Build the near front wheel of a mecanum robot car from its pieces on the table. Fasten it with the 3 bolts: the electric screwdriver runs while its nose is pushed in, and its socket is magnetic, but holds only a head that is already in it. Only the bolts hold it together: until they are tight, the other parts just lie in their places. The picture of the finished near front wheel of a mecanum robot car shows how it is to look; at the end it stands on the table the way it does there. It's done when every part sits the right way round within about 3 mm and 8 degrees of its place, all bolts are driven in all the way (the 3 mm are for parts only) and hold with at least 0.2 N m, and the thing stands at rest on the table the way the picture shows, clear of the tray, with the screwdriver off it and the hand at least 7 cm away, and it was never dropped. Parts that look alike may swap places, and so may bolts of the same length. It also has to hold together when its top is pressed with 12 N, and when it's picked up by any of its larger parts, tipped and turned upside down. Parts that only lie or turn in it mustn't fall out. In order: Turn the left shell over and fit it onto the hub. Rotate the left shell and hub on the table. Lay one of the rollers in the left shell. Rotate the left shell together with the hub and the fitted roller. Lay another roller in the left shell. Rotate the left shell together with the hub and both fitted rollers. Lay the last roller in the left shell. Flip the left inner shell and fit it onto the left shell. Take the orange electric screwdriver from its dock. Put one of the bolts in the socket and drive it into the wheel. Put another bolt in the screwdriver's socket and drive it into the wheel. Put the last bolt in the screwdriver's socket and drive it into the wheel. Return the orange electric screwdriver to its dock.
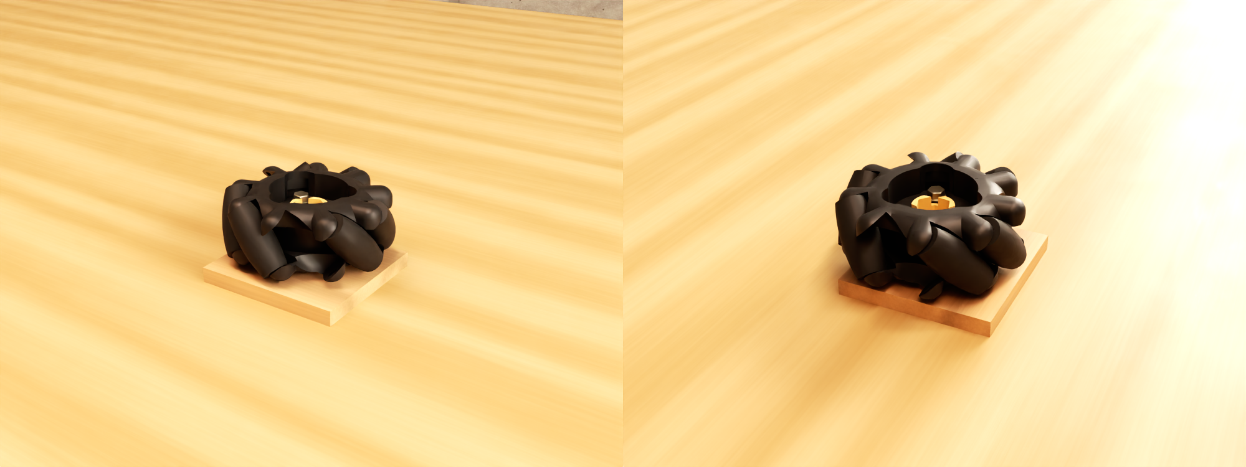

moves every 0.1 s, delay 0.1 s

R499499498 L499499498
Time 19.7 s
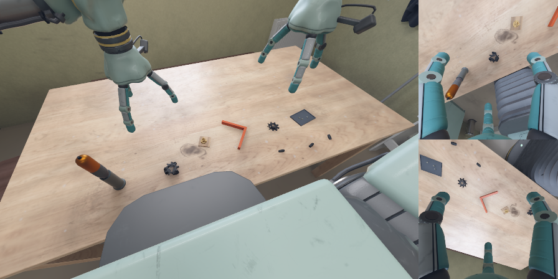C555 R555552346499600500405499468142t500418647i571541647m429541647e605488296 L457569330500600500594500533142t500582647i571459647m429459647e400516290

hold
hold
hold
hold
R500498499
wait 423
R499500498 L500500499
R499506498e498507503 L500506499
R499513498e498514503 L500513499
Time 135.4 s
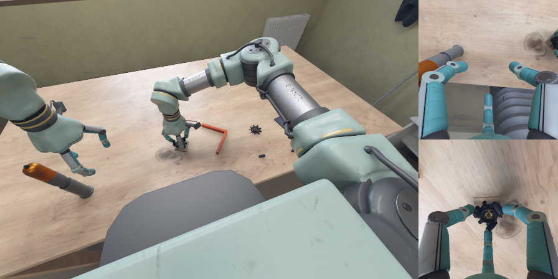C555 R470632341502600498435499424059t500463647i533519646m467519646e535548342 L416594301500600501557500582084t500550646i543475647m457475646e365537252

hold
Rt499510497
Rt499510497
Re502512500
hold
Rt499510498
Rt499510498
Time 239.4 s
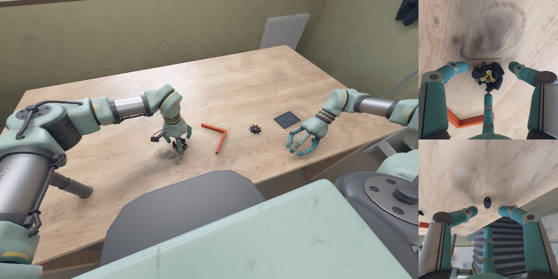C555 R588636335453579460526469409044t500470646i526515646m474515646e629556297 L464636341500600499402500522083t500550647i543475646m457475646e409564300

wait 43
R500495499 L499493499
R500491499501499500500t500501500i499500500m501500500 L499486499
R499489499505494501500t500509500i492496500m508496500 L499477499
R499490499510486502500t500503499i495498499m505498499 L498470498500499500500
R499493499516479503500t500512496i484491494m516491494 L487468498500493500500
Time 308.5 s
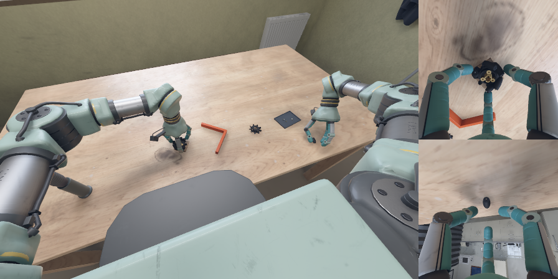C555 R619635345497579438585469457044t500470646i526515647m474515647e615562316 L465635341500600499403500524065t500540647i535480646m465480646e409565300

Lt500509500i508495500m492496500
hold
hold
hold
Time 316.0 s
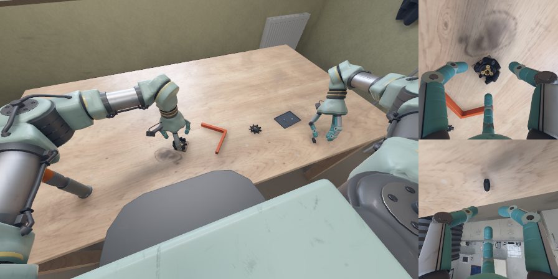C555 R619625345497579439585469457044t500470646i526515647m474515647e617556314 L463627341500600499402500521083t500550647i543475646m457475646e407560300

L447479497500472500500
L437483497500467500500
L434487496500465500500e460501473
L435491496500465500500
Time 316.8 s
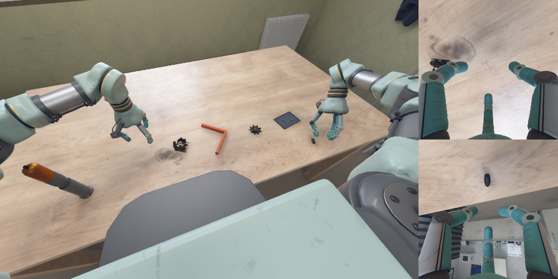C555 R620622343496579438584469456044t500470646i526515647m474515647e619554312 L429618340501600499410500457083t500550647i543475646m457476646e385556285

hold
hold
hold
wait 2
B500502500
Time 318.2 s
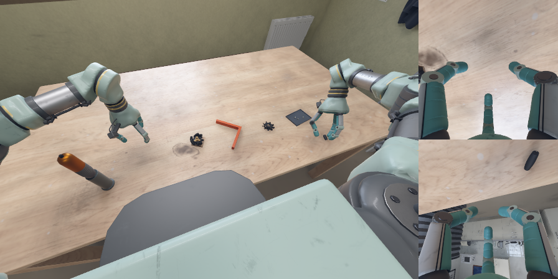C555 R626622344497579439584469456044t500470646i526515647m474515647e626556313 L432620340501600500412501452083t500550647i543475646m457476646e391558285

hold
hold
hold
hold
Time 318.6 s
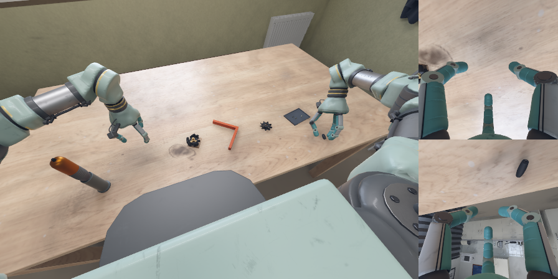C556 R622625343497579438584469456044t500470646i526515647m474515647e620557311 L428621338500600499412499452083t500550647i543475646m457476646e385559282

hold
hold
hold
hold
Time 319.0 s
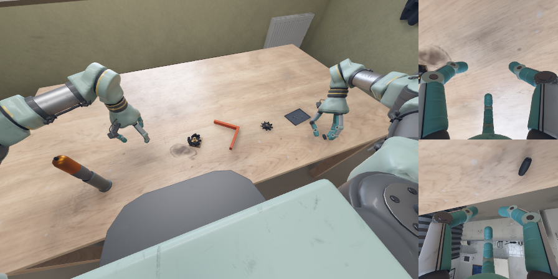C555 R620620347496579438584469455044t500470646i526515647m474515647e619552315 L426616344500600499412500453083t500550647i543475646m457476646e383555288

hold
hold
hold
hold
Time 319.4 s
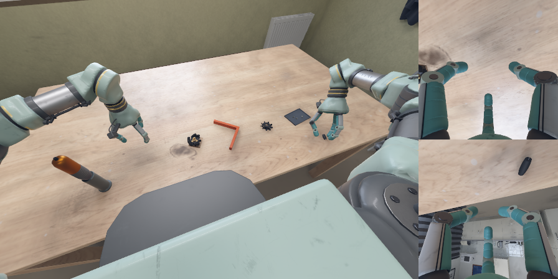C555 R620620347496579438584469455044t500470646i526515647m474515647e619552315 L426616344500600499412500453083t500550647i543475646m457476646e383555288

hold
hold
hold
hold
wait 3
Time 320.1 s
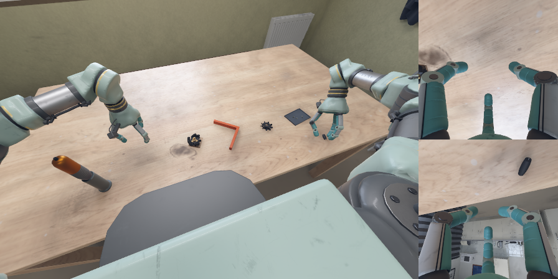C555 R620620347496579438584469455044t500470646i526515647m474515647e618552315 L426616344500600499412500453083t500550647i543475646m457476646e383555288

R500499499500502499500t500505500i495497500m505497500
R500499499501507495500t500507500
R501500499502514490500t500508497i490494496m511494496
R502500499504521484500t500517493i478487489m522487489
R504500500504526481500t500525488i470482480m531482480
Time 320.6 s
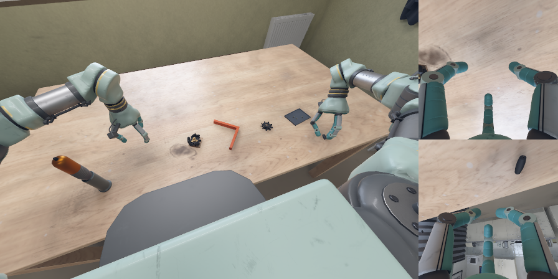C555 R620621347496580440577464447028t500478645i518511645m481511645e619552315 L426616344500600499412500453083t500550647i543475646m457476646e383555288

R504500500505529479500t500521490
R504501500505530479500t500513494i484491490m516492490
R504501500505531479500t500509496i486494493m514494493
R505501501505532480500t500507497i489495495m512495495
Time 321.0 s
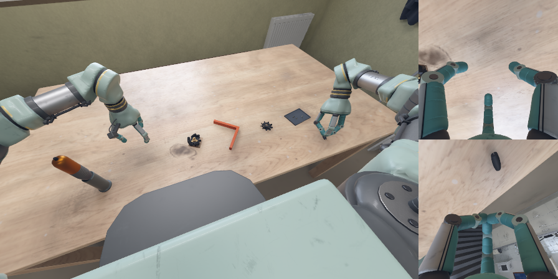C555 R622621348496584445546453425000t500491640i505502638m494501639e621553312 L426616344500600499412500453083t500550647i543475646m457476646e383555288

R504501501505532480500t500490506i511508508m489508508
R504501501505532481500t500490505
R504501500505533481500
R504501500505533482500
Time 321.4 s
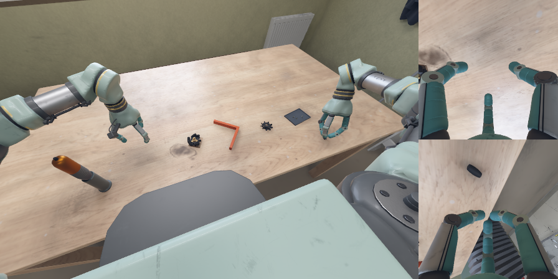C555 R623622349497587451504452413016t500483646i513507646m487507646e623553309 L426616344500600499412500453083t500550647i543475646m457476646e383555288

R504501501505534482500
R504501501505534483500m499501500
R504501501505534484500
R504501501505534484500
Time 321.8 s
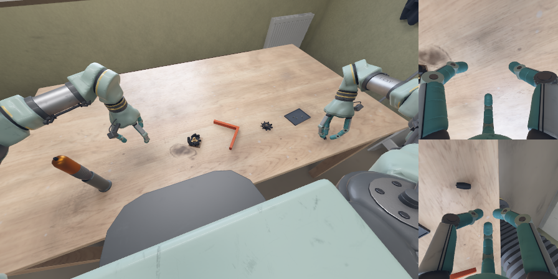C555 R625624349497590457462460417022t500481647i516509647m483509647e625553306 L426616344500600499412500453083t500550647i543475646m457476646e383555288

R504501500505534485500
R504501500505535485500
R504501500505535486500
R504501501505535487500
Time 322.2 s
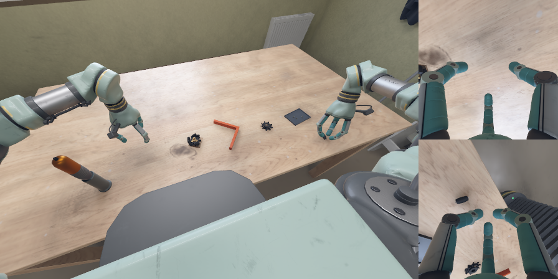C555 R627625350498593463426474438022t500481647i516509647m483509647e627553303 L426616344500600499412500453083t500550647i543475646m457476646e383555288

R505501501505535487500
R504501501505536488500
R504501501506536488500
R504501500506536489500
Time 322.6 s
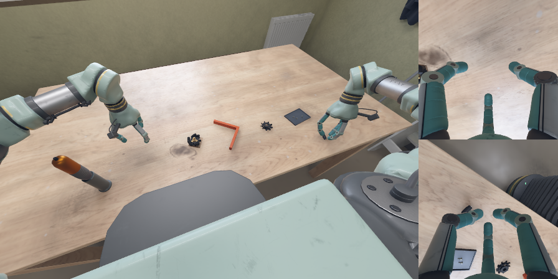C555 R631628350498595470405489471022t500481647i516509647m483509647e631554299 L428618342500600499412500452083t500550647i543475646m457476646e385557287

R504501500506536490500
R504501500505536490500
R504501501505536491500
R505501501505537491500
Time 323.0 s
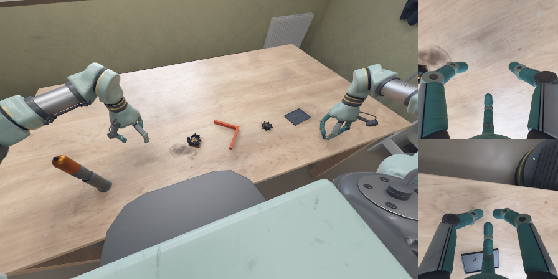C555 R632629351499597476401502512022t500481647i516509647m483509647e633553296 L428618342500600499412500453083t500550647i543475646m457476646e385557287

R505501501506537492500
R504501501506537493500
R504501501506537494500
R504502500505537494500
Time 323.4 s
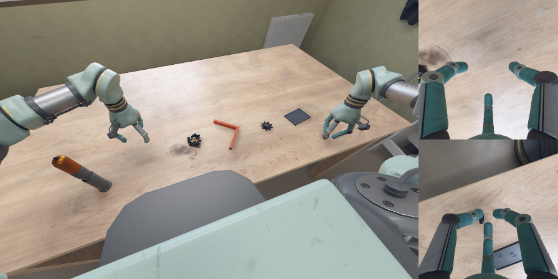C555 R634630352499599483415508552022t500481647i516509647m483509647e634552294 L428618342500600499412500452083t500550647i543475646m457476646e385557287

R504502500505537495500
R504502500506537495500
R504501500506537496500
R504501500506538496500
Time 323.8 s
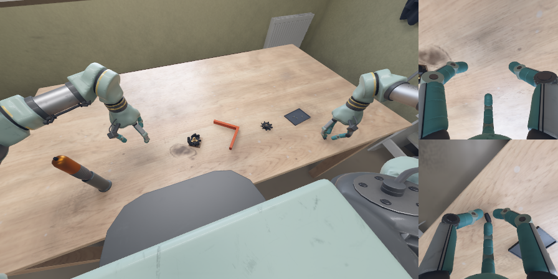C555 R636631352499599489445508583022t500481647i516509647m483509647e635550291 L428618342500600499412500453083t500550647i543475646m457476646e385557287

R504501501506538497500
R504502502506537498500
R504502504505533499500
R504502507504528499500
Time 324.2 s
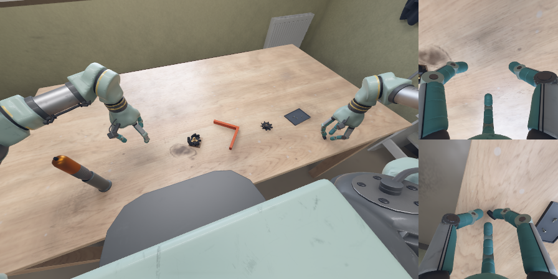C555 R637632353500600496485504599022t500481647i516509647m483509647e636549289 L428618342500600499412500452083t500550647i543475646m457476646e385557287

R503504514503518499500
R502505519
R502506519
R501506514
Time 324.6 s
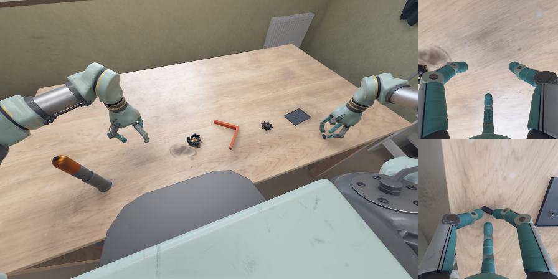C555 R638634358500600499505501600022t500481647i516509647m483509647e635551291 L428618343500600499412500452083t500550647i543475646m457476646e385557287

R501505507
R500504502
R498502500
R496500499
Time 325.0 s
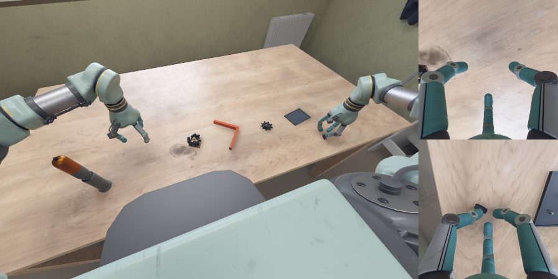C555 R636634362500600499505501600022t500481647i516509647m483509647e631551296 L426616344500600499412500453083t500550647i543475646m457476646e383555288

R494499499
R494499500
R495499499
R497498499
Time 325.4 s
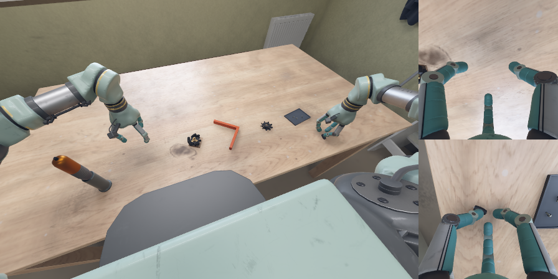C555 R637636361500600499505501600022t500481646i516509647m483509647e633553295 L428618342500600499412500452083t500550647i543475646m457476646e385557287

R499497499
R500495498t500499501
R500494496
R499493492
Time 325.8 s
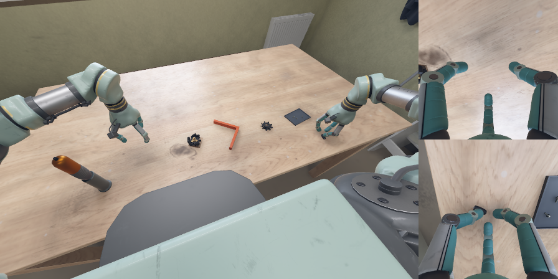C555 R637636361500600499505501600022t500481647i516509647m483509647e633553295 L428618342500600499412500453083t500550647i543475646m457476646e385557287

R499495486
R500498481
R500501480
R500503482
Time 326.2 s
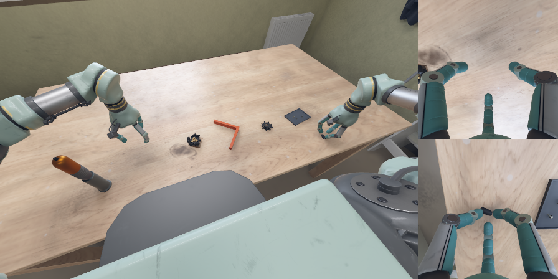C555 R635633358500600500505500600023t500480647i516509647m483509647e632549293 L426616344500600499412500453083t500550647i543475646m457476646e383555288

R499504488
R499503494
R499502497
R500500498
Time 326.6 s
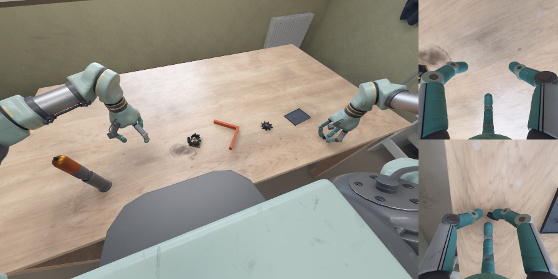C555 R637637354500600500505500600023t500480647i516509647m483509647e636549289 L428618343500600499412500452083t500550647i543475646m457476646e385557287

hold
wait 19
R499499499
R499501499
R499502500
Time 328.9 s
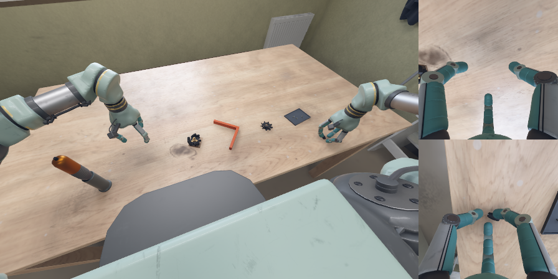C555 R637637354500600499505501600023t500480647i516509647m483509647e636549289 L428618342500600499412500452083t500550647i543475646m457476646e385557287

R499504499
R499504499500499500500
R499505499
R499504499
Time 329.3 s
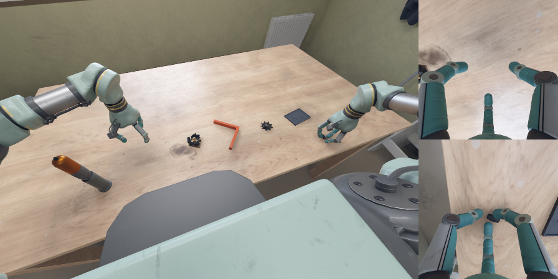C555 R637638354500600499505501600023t500480647i516509647m483509647e636550290 L428618342500600499412500452083t500550647i543475646m457476646e385557287

R499504499
R499498499t500500499
Ri501500500
Ri501500500
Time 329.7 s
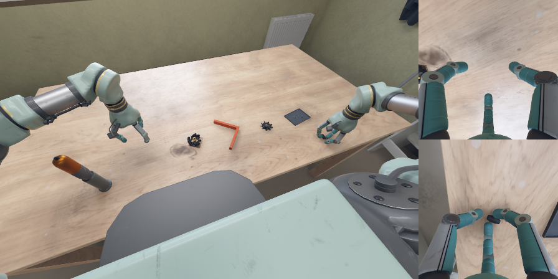C554 R637639354500600500504500600022t500481647i516510647m483510647e636550290 L428618343500600499412500452083t500550647i543475646m457476646e386557287

hold
hold
hold
hold
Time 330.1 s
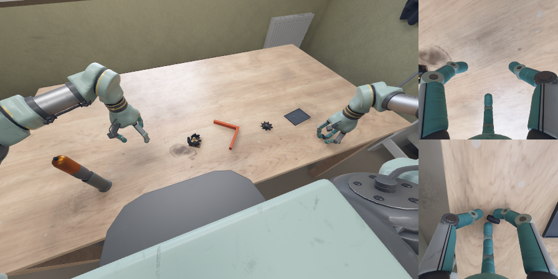C555 R637639354500600499504501600023t500480646i517509647m483509647e635550290 L428618342500600499412500452083t500550647i543475646m457476646e385557287

Rt500501500i499499500m502499500
Rt500504500i496498500m504498500
Rm505498500
Rt500504500i495498500m505498500
Rt500504501i495497500m504498500
